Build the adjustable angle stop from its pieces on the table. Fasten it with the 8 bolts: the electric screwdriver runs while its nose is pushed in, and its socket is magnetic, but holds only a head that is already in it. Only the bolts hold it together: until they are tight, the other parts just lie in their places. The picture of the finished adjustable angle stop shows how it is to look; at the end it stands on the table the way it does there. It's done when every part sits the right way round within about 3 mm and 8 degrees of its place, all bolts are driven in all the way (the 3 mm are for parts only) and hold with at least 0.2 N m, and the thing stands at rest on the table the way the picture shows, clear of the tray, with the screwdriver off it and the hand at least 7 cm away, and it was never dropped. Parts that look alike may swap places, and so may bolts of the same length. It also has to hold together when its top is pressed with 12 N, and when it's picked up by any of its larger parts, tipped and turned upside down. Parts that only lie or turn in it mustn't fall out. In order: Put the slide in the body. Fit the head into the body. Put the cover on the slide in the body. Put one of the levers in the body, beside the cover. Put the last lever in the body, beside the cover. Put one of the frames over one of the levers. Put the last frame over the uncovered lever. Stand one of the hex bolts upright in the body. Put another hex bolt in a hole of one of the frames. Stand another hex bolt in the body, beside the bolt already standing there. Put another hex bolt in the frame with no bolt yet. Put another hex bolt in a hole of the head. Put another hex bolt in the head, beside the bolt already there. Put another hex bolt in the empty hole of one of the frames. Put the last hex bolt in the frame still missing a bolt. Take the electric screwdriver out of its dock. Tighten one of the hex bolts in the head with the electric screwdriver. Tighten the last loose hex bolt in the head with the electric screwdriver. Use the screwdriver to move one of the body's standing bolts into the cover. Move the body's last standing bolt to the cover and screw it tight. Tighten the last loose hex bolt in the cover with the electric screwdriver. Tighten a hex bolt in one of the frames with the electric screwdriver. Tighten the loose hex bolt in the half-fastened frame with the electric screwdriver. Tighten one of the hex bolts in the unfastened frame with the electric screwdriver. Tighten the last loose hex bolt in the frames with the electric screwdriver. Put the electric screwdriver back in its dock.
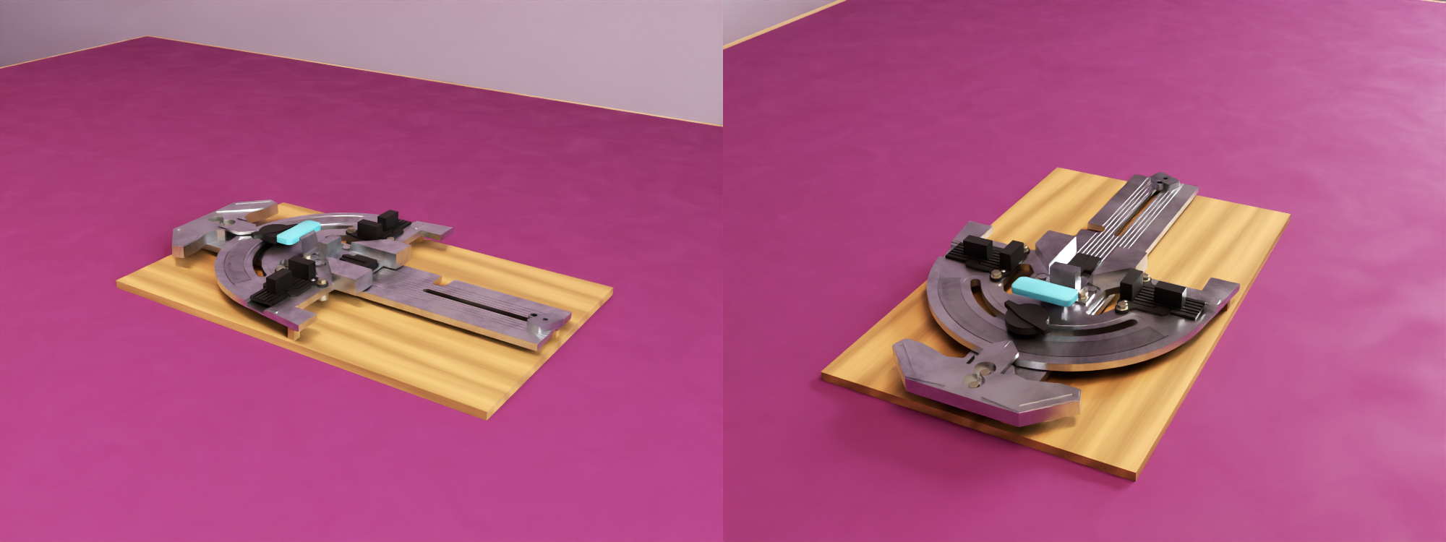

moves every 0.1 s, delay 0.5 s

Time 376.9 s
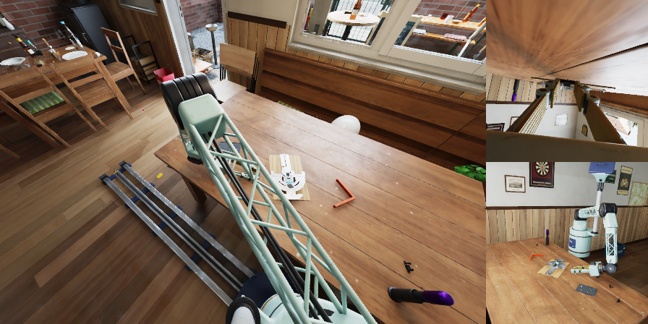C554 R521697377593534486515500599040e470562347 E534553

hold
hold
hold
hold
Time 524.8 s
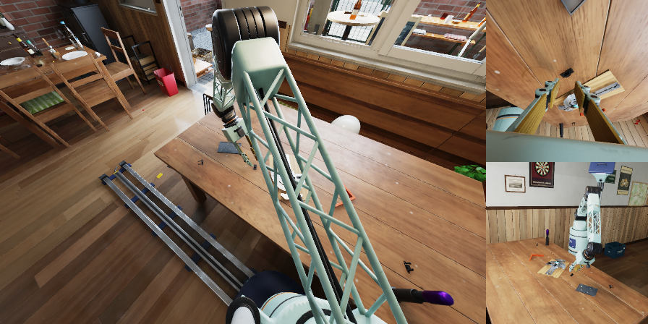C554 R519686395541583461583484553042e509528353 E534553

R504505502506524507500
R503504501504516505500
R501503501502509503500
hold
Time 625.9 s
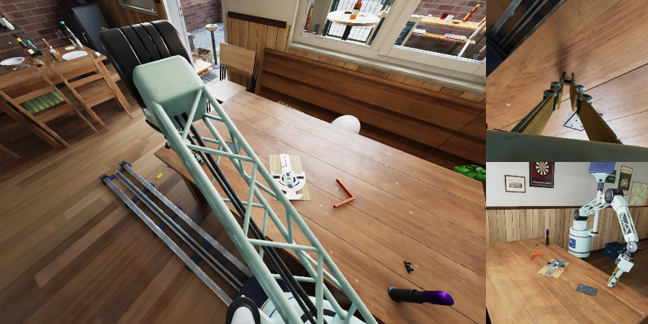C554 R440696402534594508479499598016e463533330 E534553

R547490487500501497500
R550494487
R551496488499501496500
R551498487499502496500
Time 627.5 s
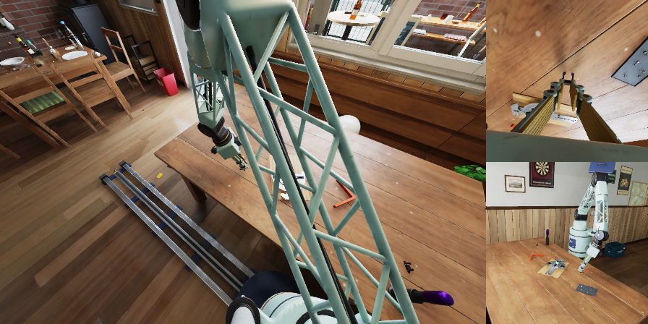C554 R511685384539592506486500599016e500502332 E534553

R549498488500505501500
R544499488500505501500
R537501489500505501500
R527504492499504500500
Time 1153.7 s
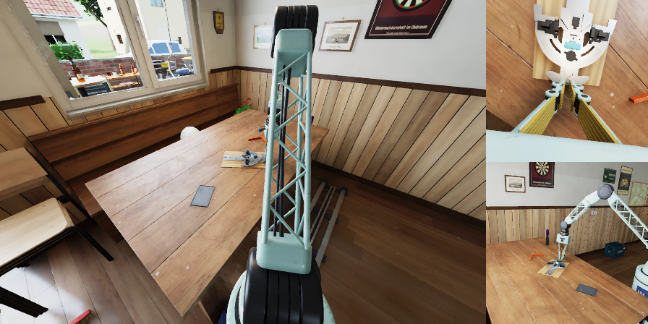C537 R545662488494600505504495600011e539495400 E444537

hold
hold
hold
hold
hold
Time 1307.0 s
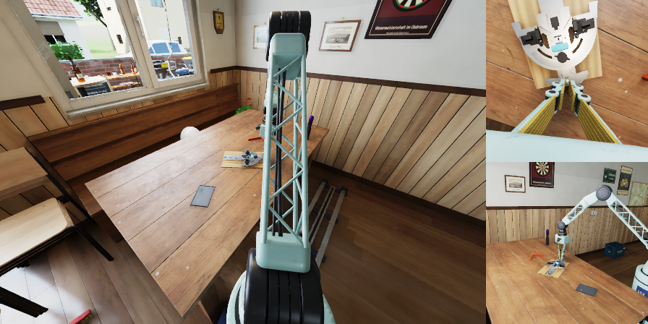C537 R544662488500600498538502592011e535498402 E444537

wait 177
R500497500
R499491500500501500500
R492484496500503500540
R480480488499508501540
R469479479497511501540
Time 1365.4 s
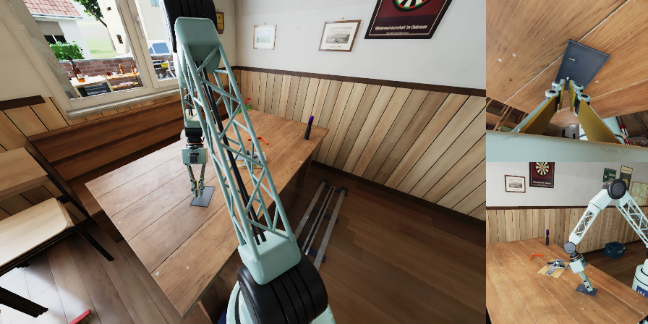C537 R443664399504586450600500507011e469492384 E444537

hold
R500501500500500500494
R500501500500500500494
R500501500500500500492
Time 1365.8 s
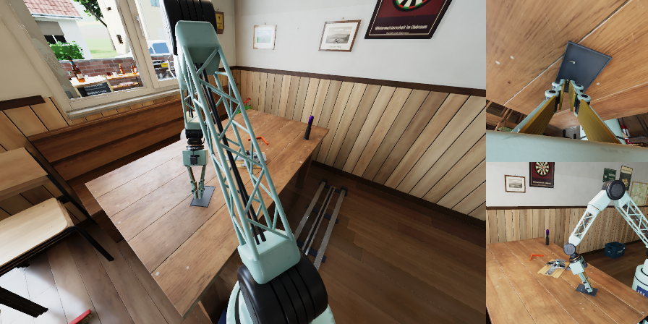C537 R443666399503586450600500507011e469493385 E444537

hold
hold
hold
hold
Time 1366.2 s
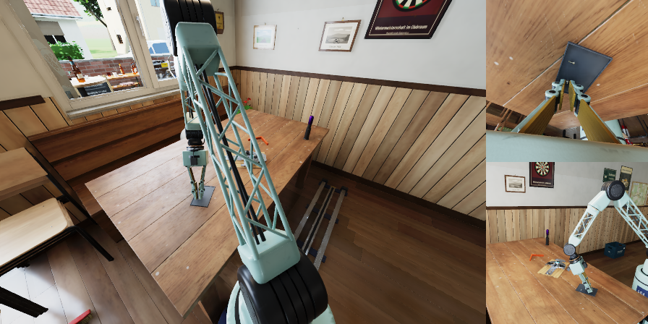C537 R443666399503586450600500507006e469493386 E444537

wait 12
R500499500
R500495500
R499491499501500500500
R498489498
R498493498
R499502499
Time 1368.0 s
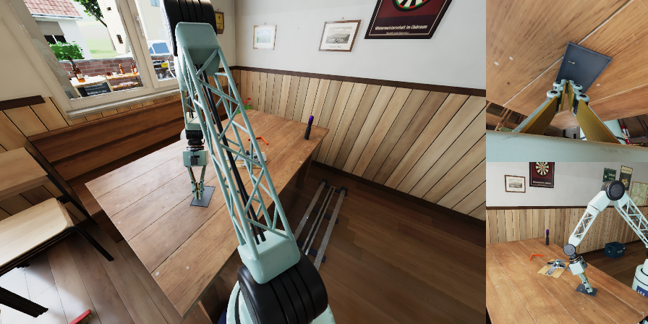C537 R443666399503586450600500507005e469493385 E444537

R499507499
R499505499499500500500
hold
hold
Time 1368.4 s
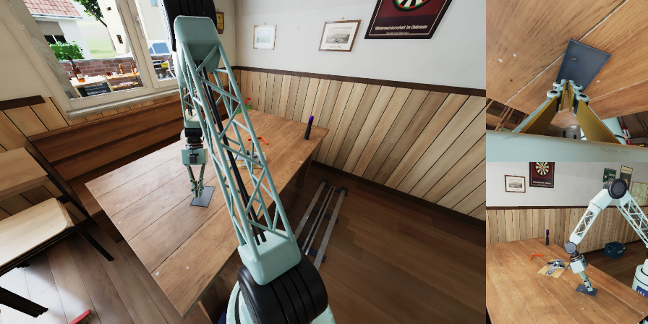C537 R443662398503587451600500507005e470490382 E444537

hold
hold
hold
hold
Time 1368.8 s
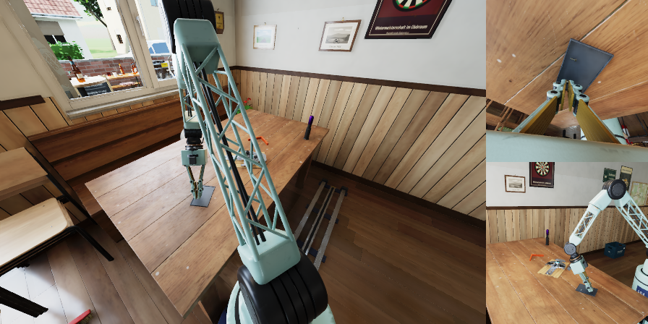C537 R442664398503587450600500507005e469491384 E444537

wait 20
R501502501
R501504502
R500505501
R500504500
R500502500
R500500500500500500514
R500500500500500500505
hold
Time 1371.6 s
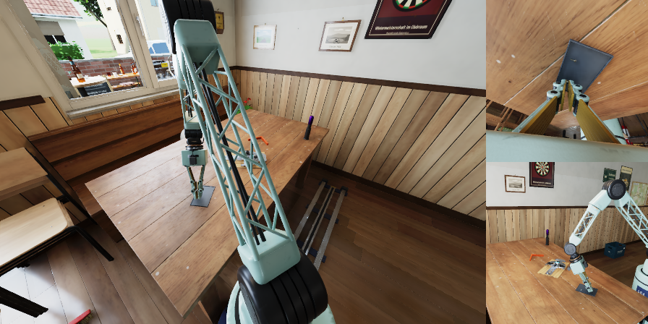C537 R442665398503586450600500507005e469492385 E444537

hold
hold
hold
hold
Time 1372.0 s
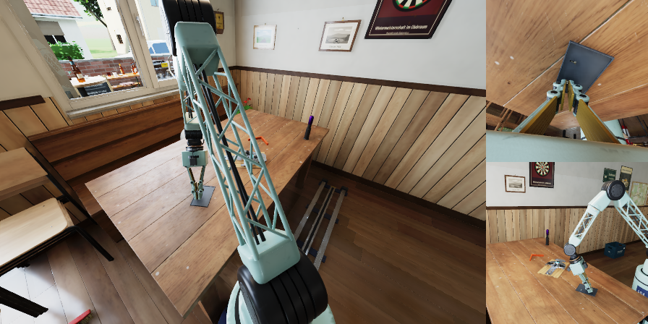C537 R442666398503586450600500507007e469493385 E444537

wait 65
R500499500
R500494500
R500488500500501501540
R501486500497509504540
R502488502492518508540
R503492507488525512540
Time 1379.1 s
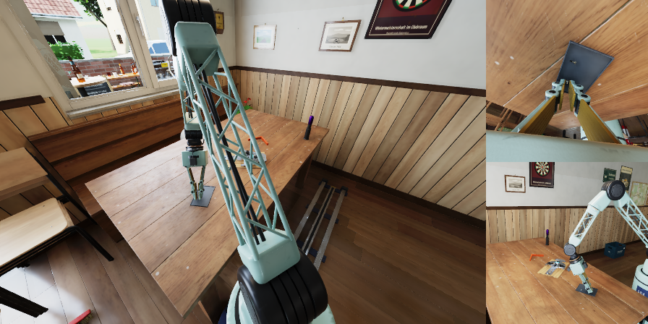C537 R442666398503587450600500507011e469493385 E444537

R503496509487528514529
R504498511486530514500
R505499510486530514500
R505499510486530515500
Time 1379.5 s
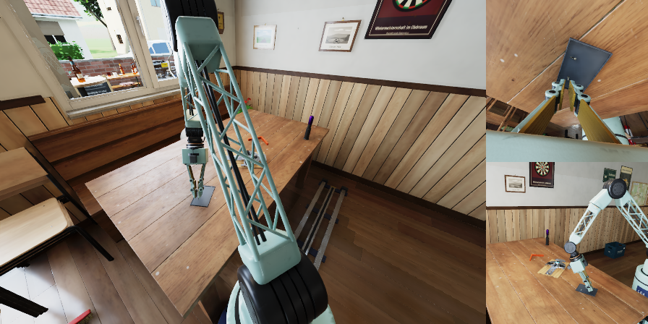C537 R443661398496585448600504498023e476490386 E444537

R504500510486530514500
R504501510487530513500
R504501510487531513500
R505502511487532512500
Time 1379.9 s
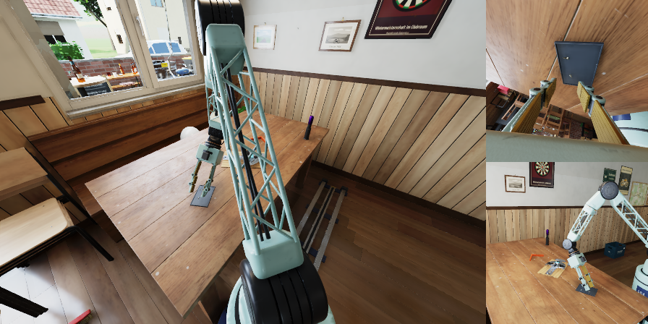C537 R444659402459571442589516457059e495496398 E444537

R505504513487531511500
R505506511488530509500
R505507510489528507500
R505507507492521504500
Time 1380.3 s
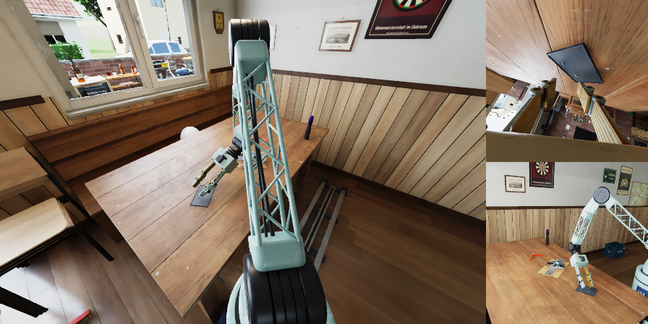C537 R445659406425550456558518421059e514506409 E444537

R504507505495514502500
R502504503498507501500
hold
hold
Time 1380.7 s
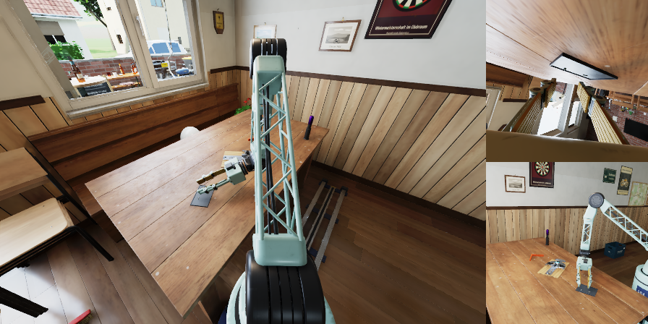C537 R447661411406532487516507401059e527516417 E444537

hold
hold
hold
hold
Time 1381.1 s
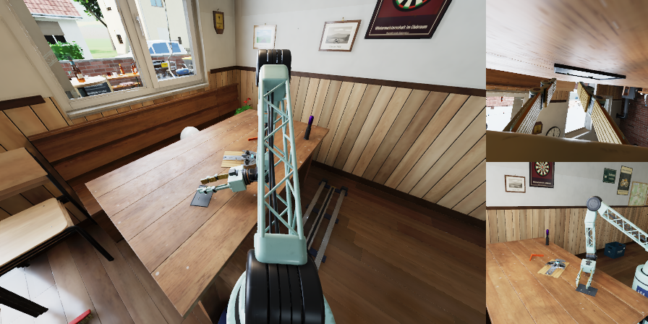C537 R449663413404529503498501400059e530520419 E444537

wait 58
R500500500500500500460
R500502500500501500460
R499504500500502500460
R499503500500502500460
R499501500500501500473
R499503499500502500500
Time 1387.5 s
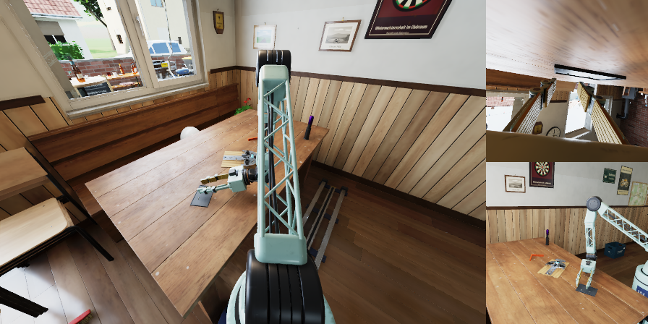C537 R449663413404529502498501400059e530520419 E444537

R499506500500503500500
R499505500
R500504500
R500504500
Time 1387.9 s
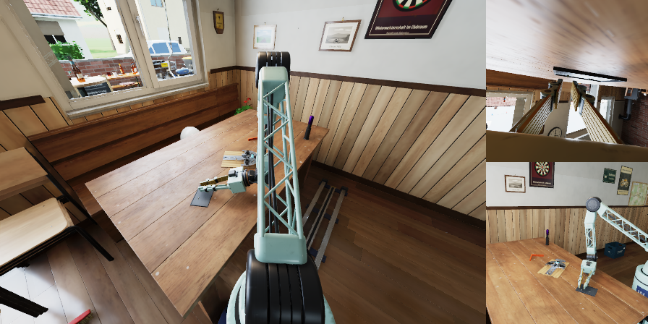C537 R448664413404529504496501400012e530522420 E444537

R500505500
R500504500
R500503500
hold
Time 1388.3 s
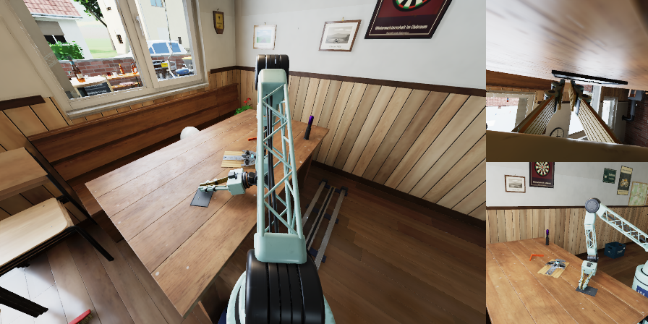C537 R448666413405529507493501400013e529524421 E444537

hold
hold
hold
hold
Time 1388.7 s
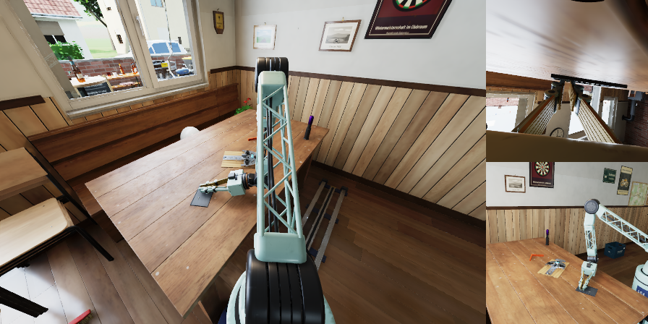C537 R448668413404529507493501400013e529526422 E444537

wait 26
R499501500500500499494
R499500500500500499494
R499500500500500499494
R500501501500501500494
hold
R500500500500500500500
hold
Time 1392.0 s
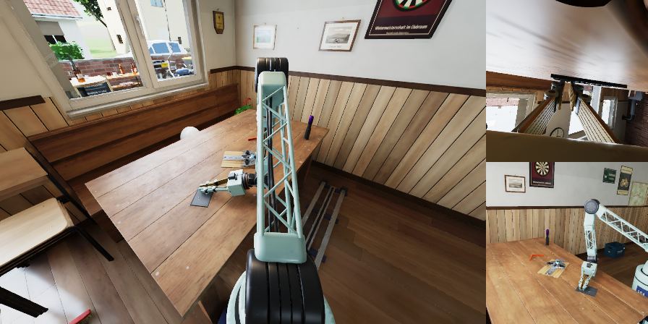C537 R448667413404529507493500400006e529526422 E444537

hold
hold
hold
hold
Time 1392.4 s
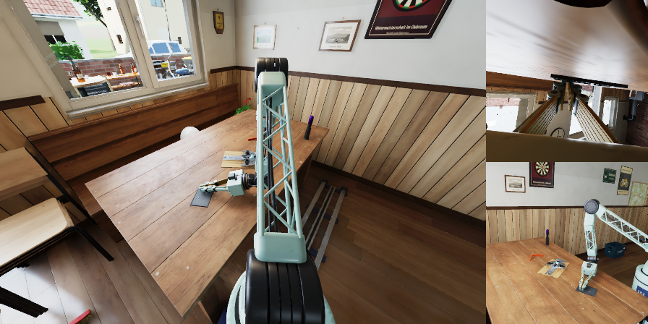C537 R448667413404529507492500400005e529526422 E444537

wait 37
R500496500
R500489501
R506483505506496498500
R513480510514490496500
R520483517520485494500
R523489522523482492500
R526493524524481490500
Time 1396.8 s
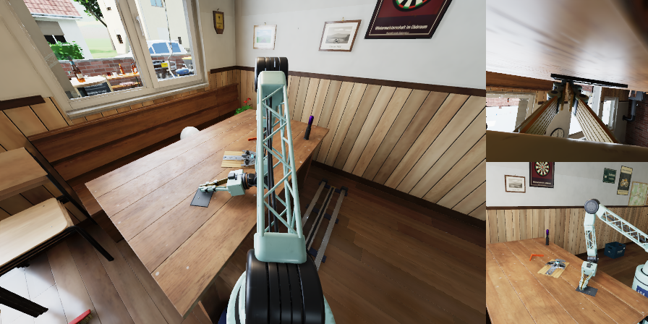C537 R448665413405529507492500400004e529523421 E444537

R527494524524482489500
R528495524524482488500
R529497525524482488500
R529498526523481487500
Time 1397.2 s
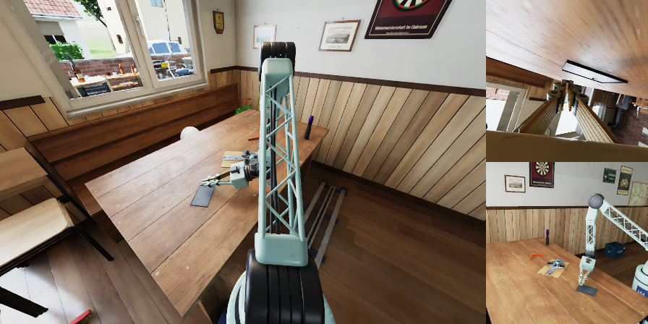C537 R455658420407536497513528405004e534510412 E444537

R528498527523480486500
R528499527522480485500
R529499527522480485500
R530500528521479485500
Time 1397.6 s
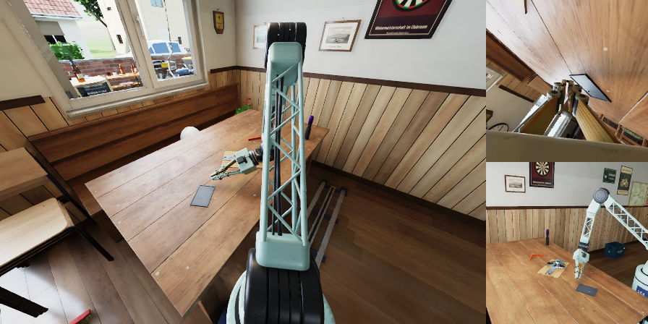C537 R466656429414550488540552424004e536500404 E444537

R530499528521479484500
R531499528520479484500
R532496528520478484500
R533497529518477483500
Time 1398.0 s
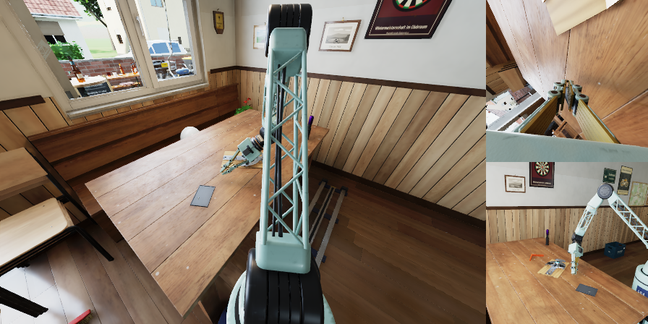C537 R479655440429569484568561461004e534492397 E444537

R531499529517477483500
R530501531517477483500
R531500531516476483500
R529500528514477483500
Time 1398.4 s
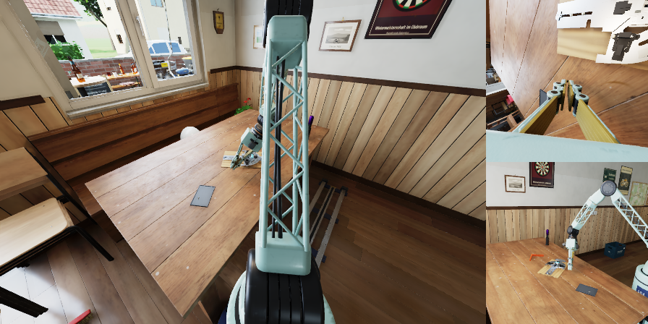C537 R493654453449585488586552504004e531487392 E444537

R526501522512479485500
R519504516510483488500
R512508512506487491500
R505512508503492493500
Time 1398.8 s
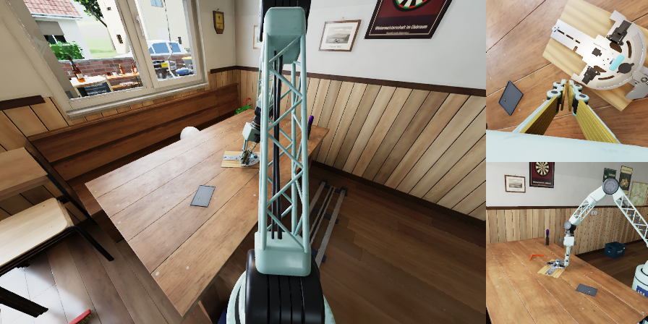C537 R507654466471596497585527545004e527485390 E444537

R501513503
R499509500
hold
hold
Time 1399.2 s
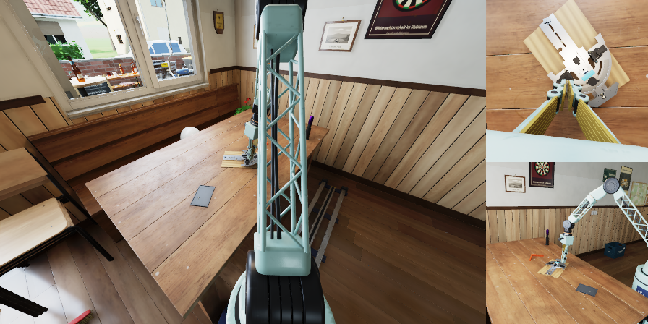C537 R517655475488599506571504571004e525484390 E444537

hold
hold
hold
hold
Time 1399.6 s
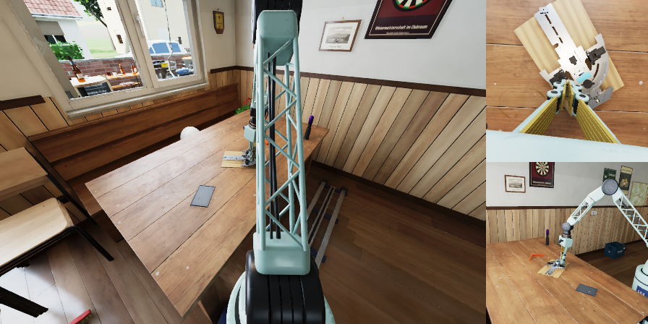C537 R518659476492599507567500574004e524486392 E444537

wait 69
R500502500
R499503500
hold
R500501500
hold
hold
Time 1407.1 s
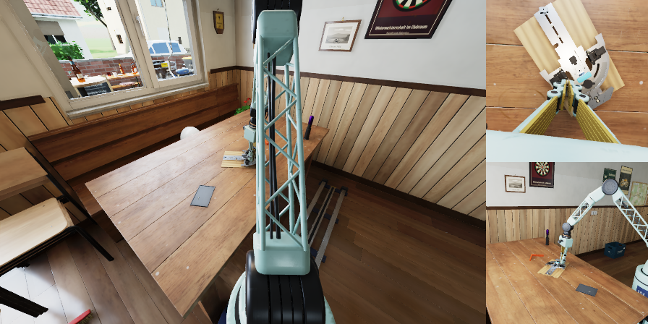C537 R518659476492599507567500574004e524486392 E444537

hold
hold
hold
hold
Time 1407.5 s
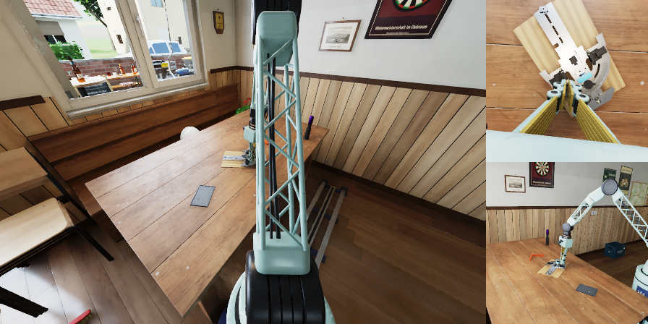C537 R517660476492599507567500574004e524487393 E444537

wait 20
R500501500
R500502500
R500503500
R500503500
R500503500
R500503500
hold
hold
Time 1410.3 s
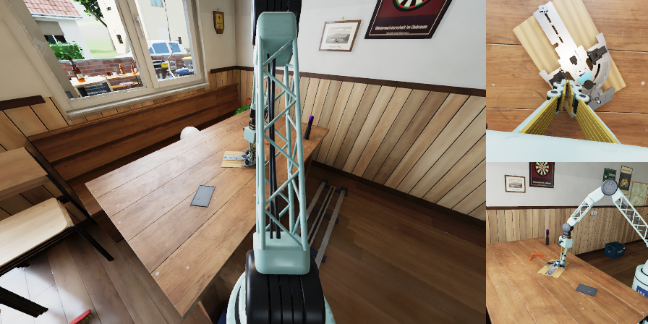C537 R517661476492599507567500574004e524487393 E444537

hold
hold
hold
hold
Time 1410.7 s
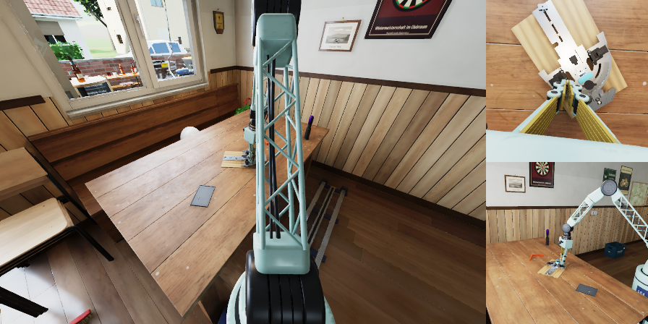C537 R517662476492599507567500574004e524488394 E444537

hold
hold
hold
R500500500500500500514
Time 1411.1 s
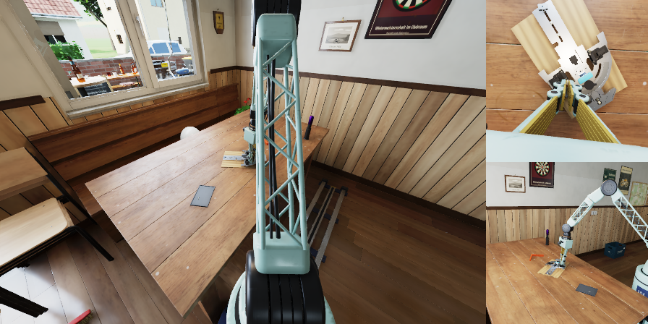C537 R517662476492599507567500574004e524488394 E444537

R500500500500500500505
hold
hold
hold
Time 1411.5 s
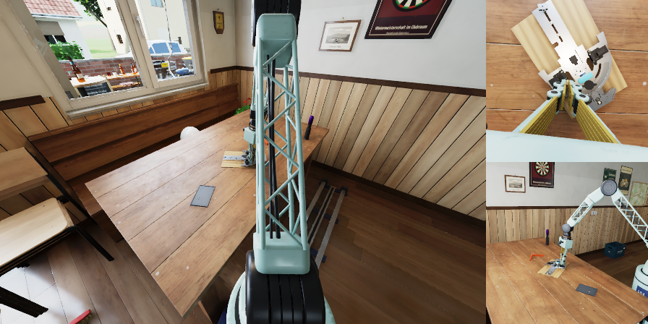C537 R517662476492599507567500574004e524488394 E444537

hold
hold
hold
hold
